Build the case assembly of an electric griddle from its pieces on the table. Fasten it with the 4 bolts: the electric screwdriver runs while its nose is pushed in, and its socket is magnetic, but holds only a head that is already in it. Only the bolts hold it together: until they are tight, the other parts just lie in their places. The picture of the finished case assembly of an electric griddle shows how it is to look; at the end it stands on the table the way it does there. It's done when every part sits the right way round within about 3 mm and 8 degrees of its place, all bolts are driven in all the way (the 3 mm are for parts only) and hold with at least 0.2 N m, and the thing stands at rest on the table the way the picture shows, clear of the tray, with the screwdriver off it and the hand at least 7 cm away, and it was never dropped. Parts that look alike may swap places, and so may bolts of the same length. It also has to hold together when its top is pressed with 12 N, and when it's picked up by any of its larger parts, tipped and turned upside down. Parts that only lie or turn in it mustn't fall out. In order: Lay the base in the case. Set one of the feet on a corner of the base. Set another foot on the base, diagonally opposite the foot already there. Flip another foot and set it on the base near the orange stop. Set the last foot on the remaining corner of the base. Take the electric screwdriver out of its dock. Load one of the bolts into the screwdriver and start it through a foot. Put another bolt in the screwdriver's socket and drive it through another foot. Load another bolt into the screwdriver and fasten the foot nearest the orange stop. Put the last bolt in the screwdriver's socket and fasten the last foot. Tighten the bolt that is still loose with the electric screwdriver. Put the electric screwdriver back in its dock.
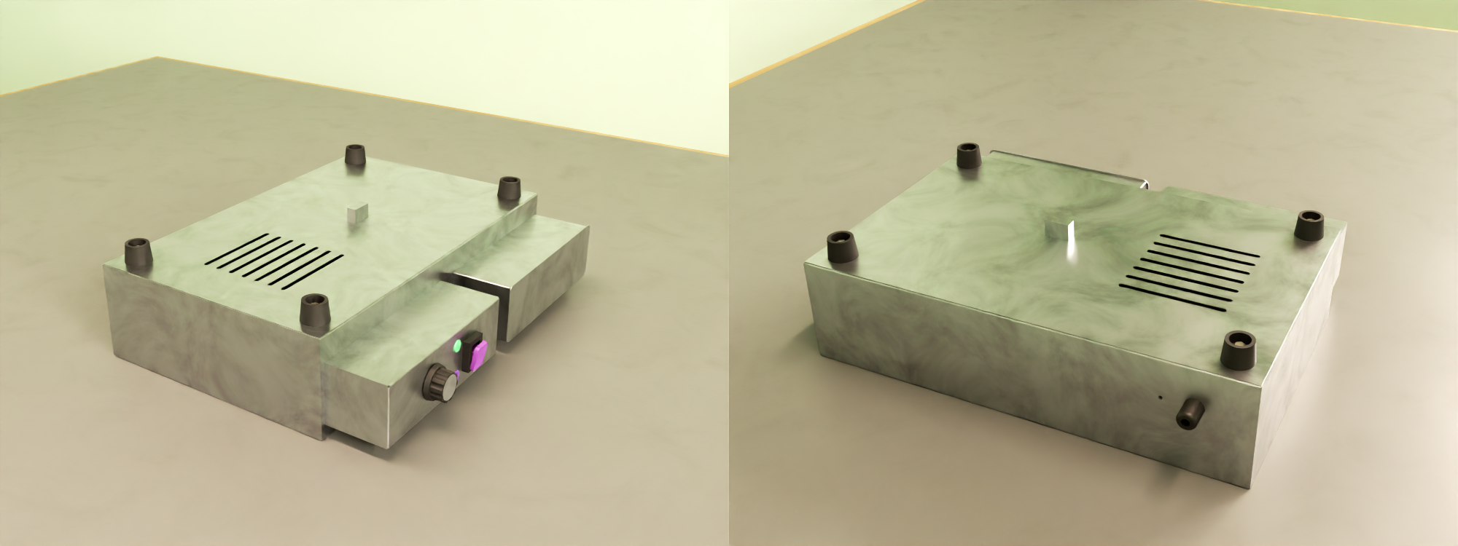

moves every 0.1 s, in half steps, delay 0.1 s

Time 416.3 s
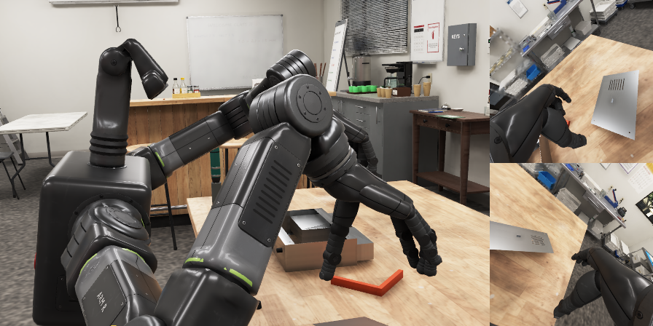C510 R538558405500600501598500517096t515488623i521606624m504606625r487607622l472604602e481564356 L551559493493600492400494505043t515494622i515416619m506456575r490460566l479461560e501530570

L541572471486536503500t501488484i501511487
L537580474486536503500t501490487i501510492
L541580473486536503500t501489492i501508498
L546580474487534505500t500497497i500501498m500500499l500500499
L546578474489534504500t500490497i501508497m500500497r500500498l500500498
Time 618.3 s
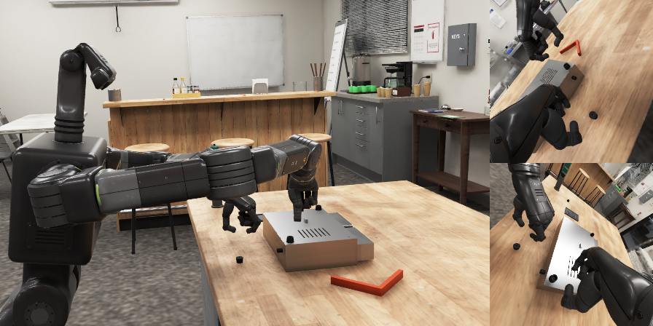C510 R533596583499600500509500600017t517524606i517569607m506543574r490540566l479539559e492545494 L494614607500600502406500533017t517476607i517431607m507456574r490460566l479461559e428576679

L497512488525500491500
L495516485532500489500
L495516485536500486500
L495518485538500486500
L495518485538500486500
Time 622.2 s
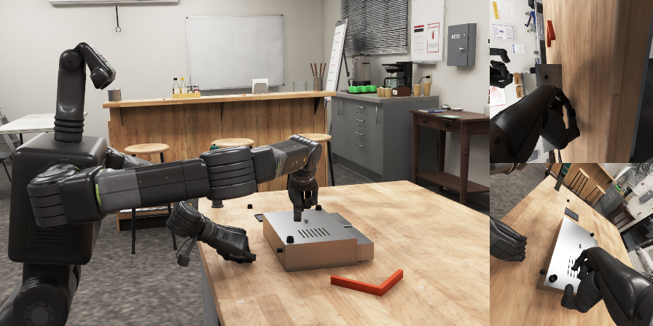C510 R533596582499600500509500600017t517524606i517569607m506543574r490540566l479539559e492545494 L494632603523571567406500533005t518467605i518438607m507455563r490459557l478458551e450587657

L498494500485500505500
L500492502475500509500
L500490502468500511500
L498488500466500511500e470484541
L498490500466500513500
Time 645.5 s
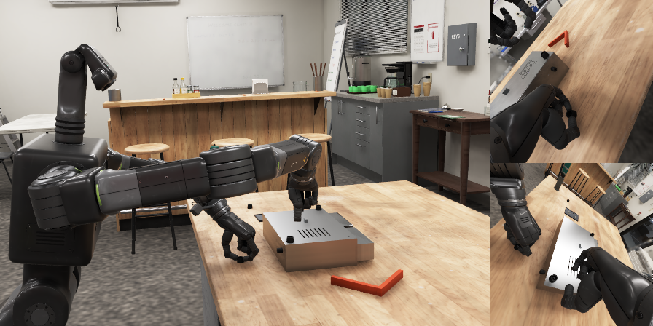C510 R533596583499600500509500600017t517524606i517569607m506543574r490540566l479539559e492545494 L493632602499600500406499533006t518467606i518438607m506455563r490457556l478458551e429582677

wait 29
R497494497 L498496500
R496490493 L498492500
R490480482500502500500 L500480500
R485472468500504500500 L505468497
R477462450500506500500 L514452497
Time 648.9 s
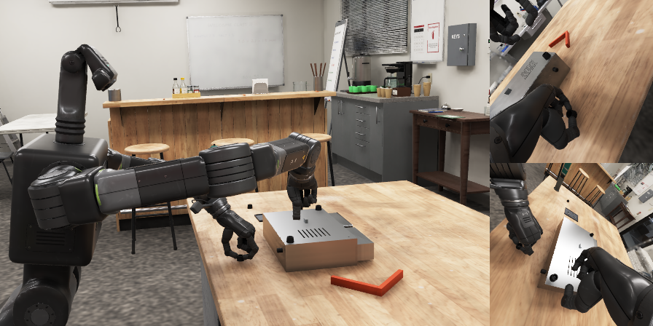C510 R531593579499600500511500599017t517524606i517569607m506543574r490540566l479539559e491543490 L494628602499600500406499533005t517467606i518438608m506455563r490457556l478458551e429581677

R470454435500506500500 L523440495500498500500
R463450424500508500500e475464420 L536430494500496500500
R462452416500508500500 L547422492500494500500
R459452415500508500500 L561426491500494500500
R459452415500508502500e458476417 L571434489500494500500e555470468
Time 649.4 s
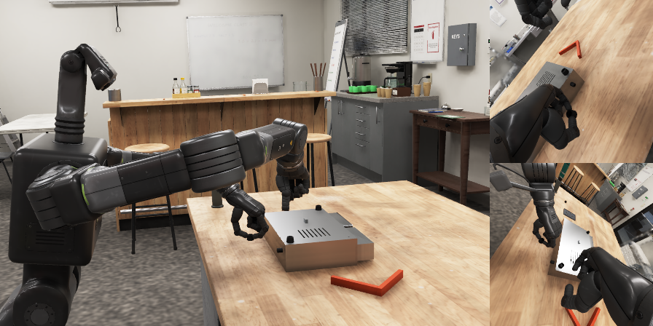C510 R523582561500600500517500598017t517524606i517569607m506543574r490540566l479539559e484535470 L504613601499600500405499530005t517467606i518438608m506455563r490457556l478458551e438574674

R459450413500508502500 L579448489500492500500
R458450411500510502500 L583456488500490498500
R458450411498510500500 L588470489500490498500
R460448410498508500500 L590480489500490498500
R459448413498508500500e441496433 L590494491502490498500
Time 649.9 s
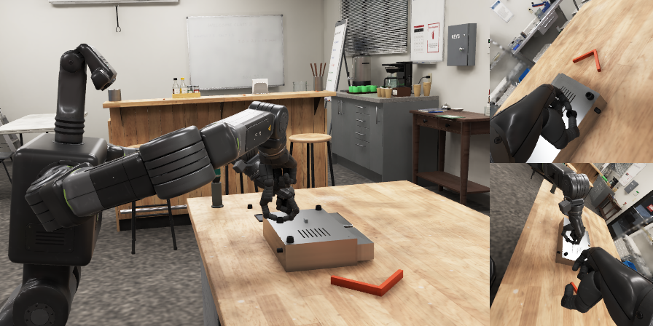C510 R512569536500600501526499597017t517524606i517569607m506543574r490540566l479539559e471532449 L528603598498600499402499521005t517467606i518438608m506455563r490457556l478458551e452570663

R456448411500508500500 L592502493502490498500e547490443
R459450413500508502500 L592504493500490498500
R462450416500508502500 L595500494500490498500
R466460427498508502500 L592504493500490498500
R474466444498506500500 L591502493502490498500
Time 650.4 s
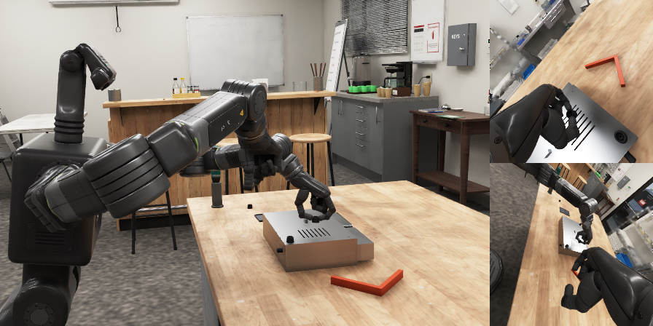C510 R504558517500600502533499594017t517524606i517569607m506543574r490540566l479539559e456534434 L550604596498600499401498514005t517467606i518438608m506455563r490457556l478458551e464567646

R481474461498504500500 L578504494502492498500i501506497
R487484476498502500500 L564512494502492498500
R492490490 L544514497
L531516500499496496500
L515514503
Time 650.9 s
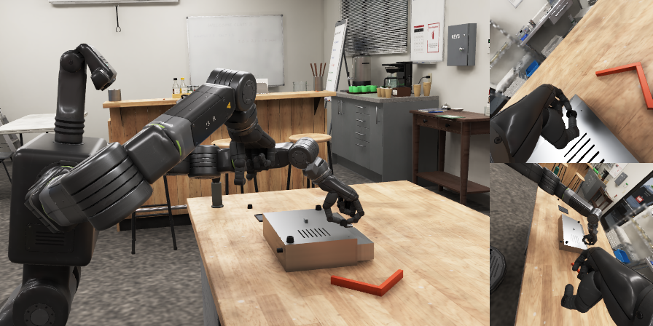C510 R501555511499600501535500594017t517524606i517569607m506543574r490540566l479539559e452535431 L565607594498600500400498509005t517467606i518438607m506455563r490457556l478458551e470565630

L505512503
L498506502
hold
hold
hold
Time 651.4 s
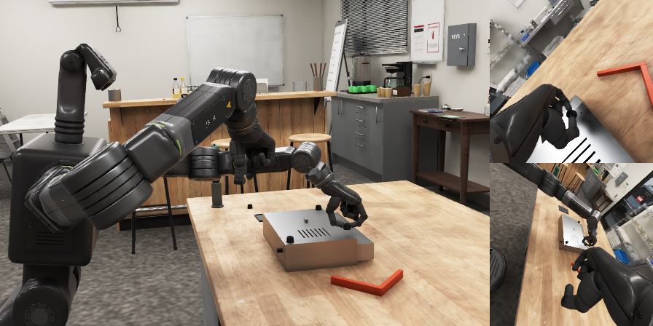C510 R501555511499600501535500594017t517524606i517569607m506543574r490540566l479539559e452535431 L566609594499600499400499508005t517467606i518438607m506455563r490457556l478458551e470566629

L498498502
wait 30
Lt501495498
hold
hold
L498498500
L497502497
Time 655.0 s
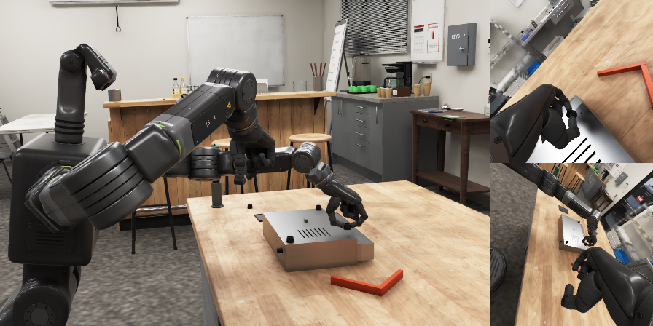C510 R501555511499600501535500594017t517524606i517569607m506543574r490540566l479539559e452535431 L566609594499600499400499508005t518467606i518438607m506455563r490457556l478458551e470566629

L498506492
L499510488
L499512486
L499510488
L499506494
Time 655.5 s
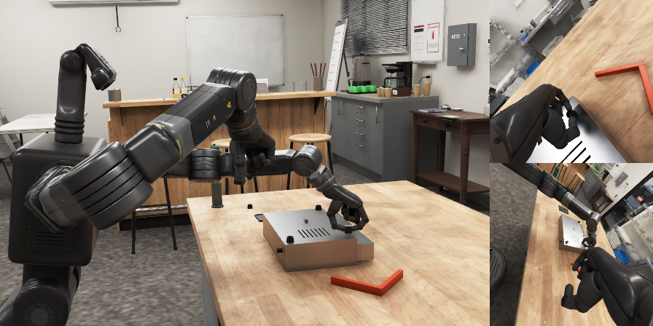C510 R501555511499600501535500594017t517524606i517569607m506543574r490540566l479539559e452535431 L566612591499600499400499508005t518467606i518438607m506455563r490457556l478458551e471568627

hold
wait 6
L498498502
L498500502
L498502500
L498502500
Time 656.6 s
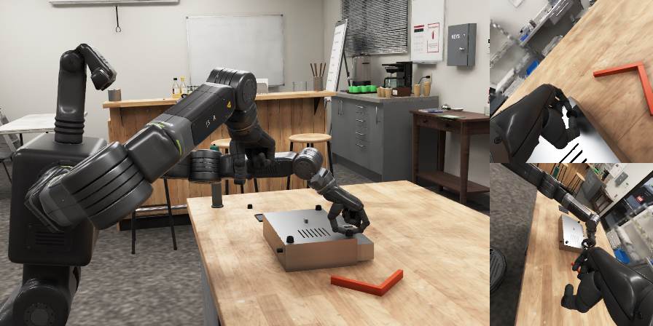C510 R501555511499600501535500594017t517524606i517569607m506543574r490540566l479539559e452535431 L566613591499600499400499508005t518467606i518438607m506455563r490457556l478458551e471568626

L498502500
L496502501
L496502501
L498498502t500495498
hold
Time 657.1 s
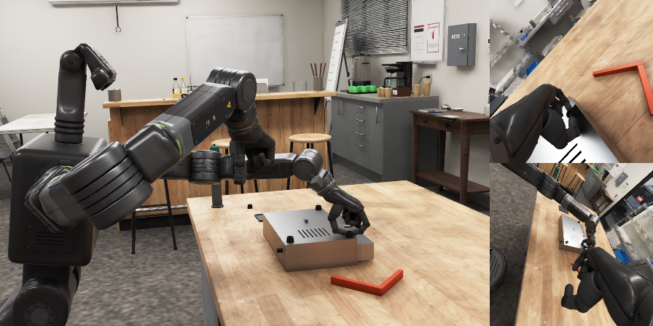C510 R501555511499600501535500594017t517524606i517569607m506543574r490540566l479539559e452535431 L566613591500600499400500508005t518467606i518438607m506455563r490457556l478458551e471568626

hold
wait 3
L496498501
hold
hold
hold
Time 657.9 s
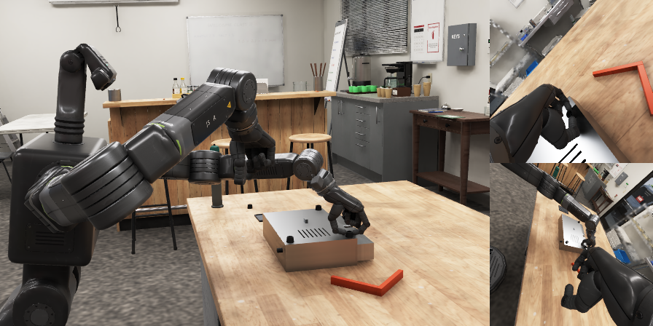C510 R501555511499600501535500594017t517524606i517569607m506543574r490540566l479539559e452535431 L566613591499600499400499508005t517467606i518438607m506455563r490457556l478458551e471568626

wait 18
L497496503
hold
L497494503
hold
hold
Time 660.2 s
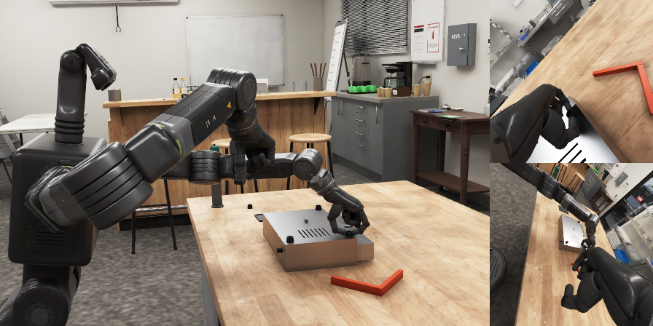C510 R501555511499600501535500594017t517524606i517569607m506543574r490540566l479539559e452535431 L566613591499600499400499508005t517467606i518438607m506455563r490457556l478458551e471568626

L497498503
hold
hold
L496498501
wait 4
Lt500497499i501503499
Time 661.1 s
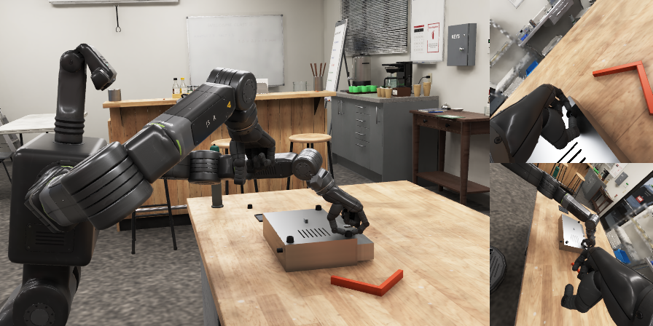C510 R501555511499600501535500594017t517524606i517569607m506543574r490540566l479539559e452535431 L566613591499600499400499508005t517467606i518438607m506455563r490457556l478458551e471568627

Lt500499500i500501500
Lt500501500i500499500
Lt500502500i500498499
Lt500503500i500497500
Lt500503500i499497500
